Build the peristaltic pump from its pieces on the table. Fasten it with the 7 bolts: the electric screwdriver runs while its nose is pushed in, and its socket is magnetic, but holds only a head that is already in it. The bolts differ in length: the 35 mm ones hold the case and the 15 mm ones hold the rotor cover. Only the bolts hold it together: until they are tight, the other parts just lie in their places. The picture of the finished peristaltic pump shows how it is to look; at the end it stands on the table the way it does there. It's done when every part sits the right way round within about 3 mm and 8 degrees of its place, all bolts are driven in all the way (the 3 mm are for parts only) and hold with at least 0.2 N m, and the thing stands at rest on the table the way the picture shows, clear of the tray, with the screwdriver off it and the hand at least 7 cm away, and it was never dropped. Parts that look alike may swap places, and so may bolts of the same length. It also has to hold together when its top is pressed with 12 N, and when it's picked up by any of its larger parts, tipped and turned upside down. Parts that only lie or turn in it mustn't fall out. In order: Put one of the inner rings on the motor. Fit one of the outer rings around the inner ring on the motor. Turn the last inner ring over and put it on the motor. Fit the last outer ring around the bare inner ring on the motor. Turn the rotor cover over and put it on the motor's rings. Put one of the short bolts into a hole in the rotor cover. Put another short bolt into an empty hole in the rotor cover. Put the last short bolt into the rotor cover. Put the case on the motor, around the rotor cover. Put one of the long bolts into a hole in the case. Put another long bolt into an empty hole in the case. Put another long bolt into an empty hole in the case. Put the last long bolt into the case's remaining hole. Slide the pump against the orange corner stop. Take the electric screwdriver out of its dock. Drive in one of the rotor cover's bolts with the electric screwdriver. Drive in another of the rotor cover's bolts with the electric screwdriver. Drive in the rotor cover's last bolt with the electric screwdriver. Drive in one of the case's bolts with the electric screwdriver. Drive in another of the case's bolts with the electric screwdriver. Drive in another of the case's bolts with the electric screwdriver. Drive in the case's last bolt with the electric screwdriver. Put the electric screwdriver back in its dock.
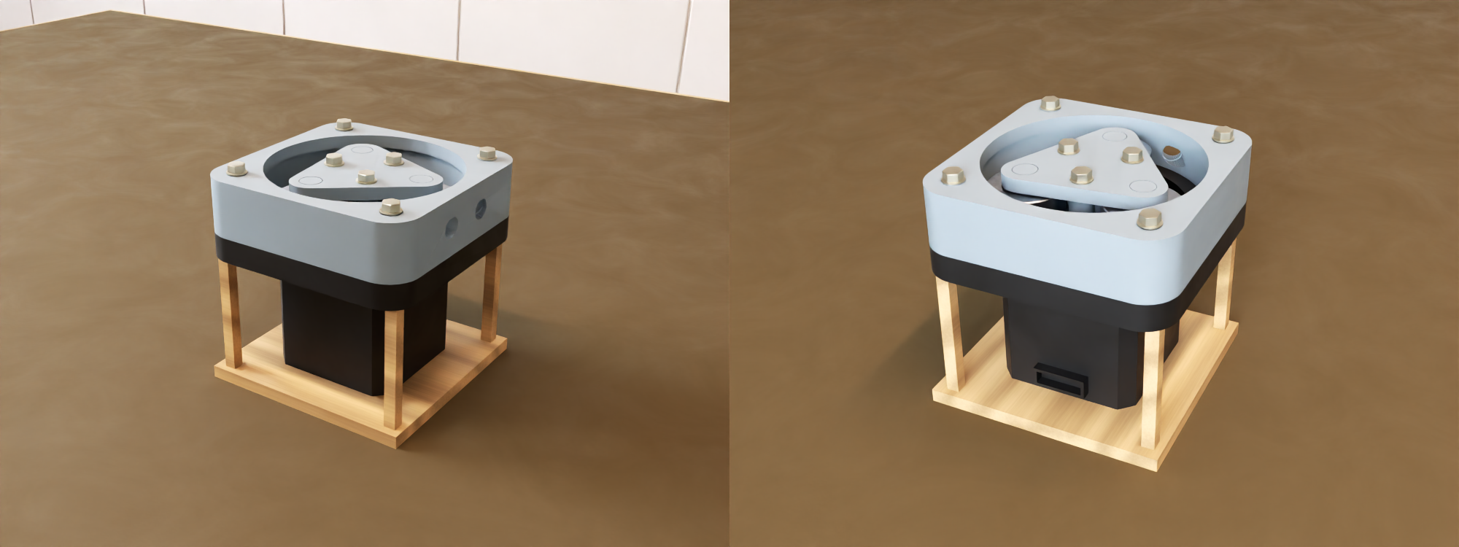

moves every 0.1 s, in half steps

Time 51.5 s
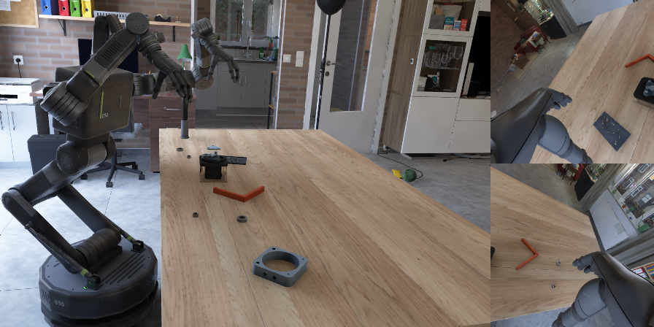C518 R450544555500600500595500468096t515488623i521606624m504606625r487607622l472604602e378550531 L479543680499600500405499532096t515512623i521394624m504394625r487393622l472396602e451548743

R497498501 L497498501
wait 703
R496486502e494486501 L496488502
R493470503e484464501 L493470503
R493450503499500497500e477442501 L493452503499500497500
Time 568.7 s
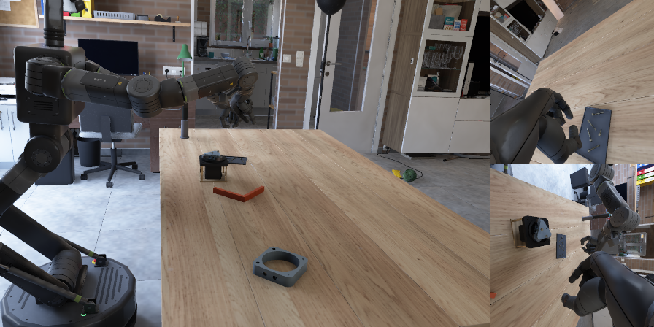C518 R509568597551581529439510579011t515529625i515566625m506543574r490540566l478539560e432543542 L490596667500600505425503434004t517467606i518439608m506457574r490460566l479461559e401571678

L494596520493468500500e491520489
L495590518494472498500e495510497
L494584513496478499500e497504498
L493570510497484498500e498502499
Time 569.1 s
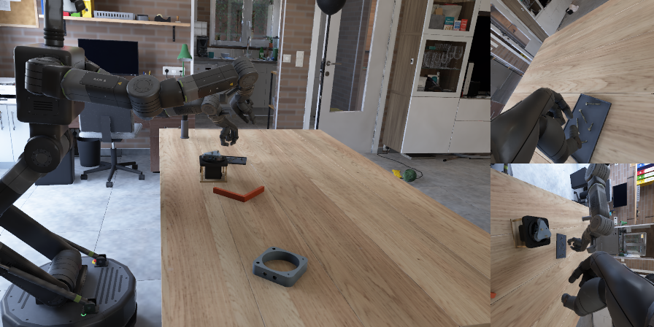C518 R509567597551581529439510579011t515529625i515566625m506543574r490540566l478539560e432543542 L489616670499600500440500420004t517467606i518439608m506457574r490460566l479461559e400575676

L495552507498490499500
L497536505
L496522502
L497510501
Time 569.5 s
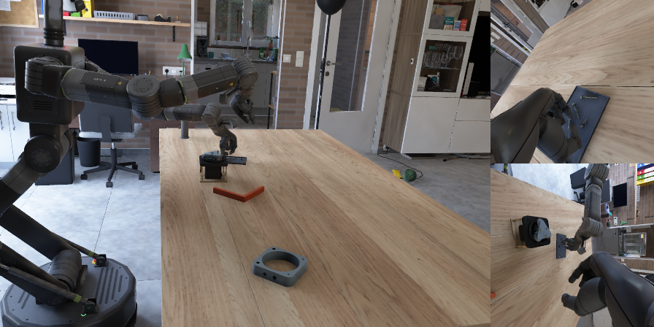C518 R509568597551581529439510579011t515529625i515566625m506543574r490540566l478539560e432543542 L489625671500600499444499417004t517467606i518439608m506457574r490460566l479461559e399575675

hold
L497498501
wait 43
L497498501
L498500499498498499500e504492501
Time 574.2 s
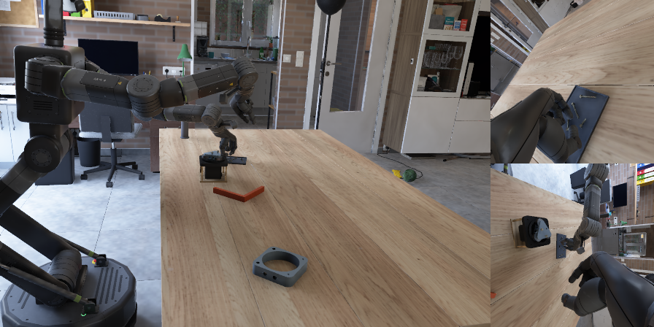C518 R509568597551581529439510579011t515529625i515566625m506543574r490540566l478539560e432543542 L489626671500600499444499417004t517467606i518439608m506457574r490460566l479461559e399576675

L499504497
L501504498500496500500
L502506497500494500500e512484489
L503504495500494500500
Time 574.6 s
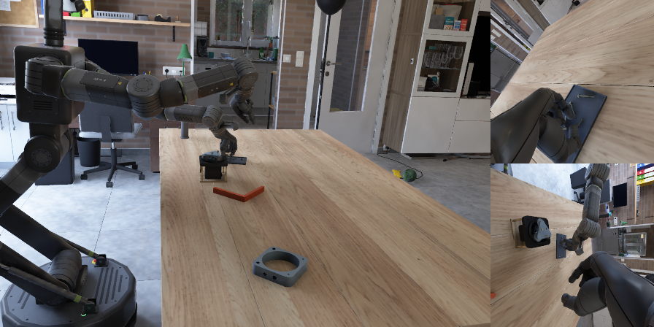C518 R509568597551581529439510579011t515529625i515566625m506543574r490540566l478539560e432543542 L490627670500600499446499416004t517467606i518439608m506457574r490460566l479461559e401574674

L501506498
L502506497498496499500e508486488
L500508500
L498508499
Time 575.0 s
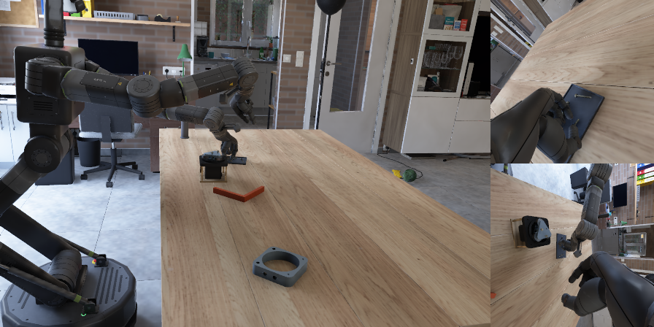C518 R509568597551581529439510579011t515529625i515566625m506543574r490540566l478539560e432543542 L491629669500600498449499414004t517467606i518439608m506457574r490460566l479461559e402571672

L497508501e503490495
L497506501
L498502503
L497502501
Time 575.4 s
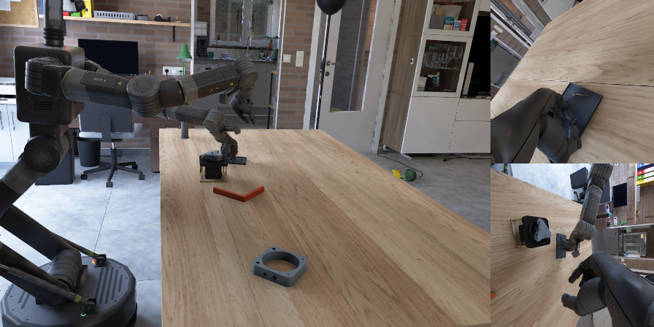C518 R509568597551581529439510579011t515529625i515566625m506543574r490540566l478539560e432543542 L491631669500600498449499414004t517467606i518439608m506457574r490460566l479461559e402570672

L496502502e504492501
L496502502
hold
L497502501e503494499
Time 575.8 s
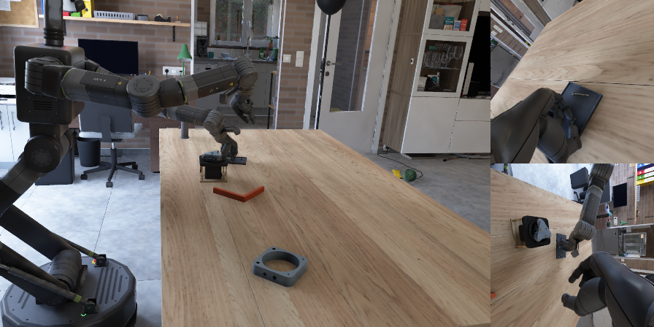C518 R509568597551581529439510579011t515529625i515566625m506543574r490540566l478539560e432543542 L491631669500600498449499414004t517467606i518439608m506457574r490460566l479461559e403570672

hold
L496496502
hold
hold
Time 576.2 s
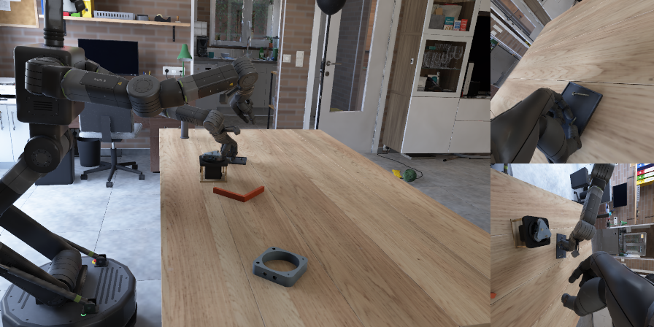C518 R509568597551581529439510579011t515529625i515566625m506543574r490540566l478539560e432543542 L491631669500600498449499414004t517467606i518439608m506457574r490460566l479461559e403569673

L497498501
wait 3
Lt500499500
L497500501t501498499i501502499m500500499l500500499
Lt501495498i501504498m500500497r500500497l500500497
L496500502i501505498l501500497
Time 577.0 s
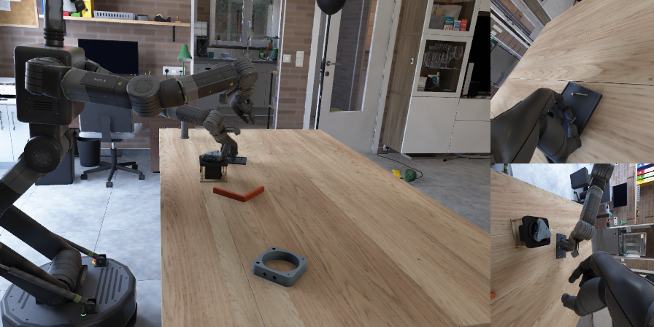C518 R509568597551581529439510579011t515529625i515566625m506543574r490540566l478539560e432543542 L491632669500600498449499414001t518464605i519441607m506457573r490460565l479461558e403569673

L496502502m500500497r500500497
Lt500498500m500500497r500500497l501499498
L497502501i500501500m500500497l500500498
Lt500498500i500502500m500500497r500500497l500500498
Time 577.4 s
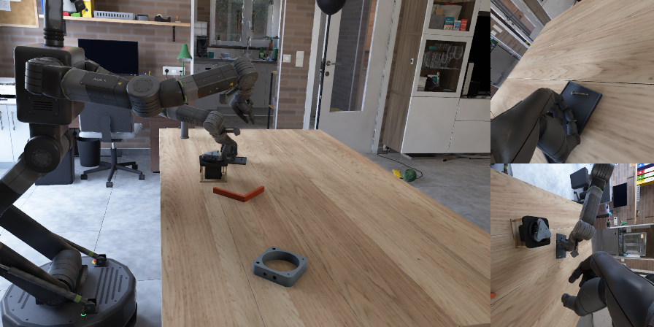C518 R509567597551581529439510579011t515529625i515566625m506543574r490540566l478539560e432543542 L491632669500600498449499414000t518461604i519445605m506457569r490460561l479460555e403569672

L497502501m500500497r500500497l500500498
Lt500498500i500502500m500500497l500499498
Lm500500497r500499498l500499498
Lt500497499i500502500r500499498
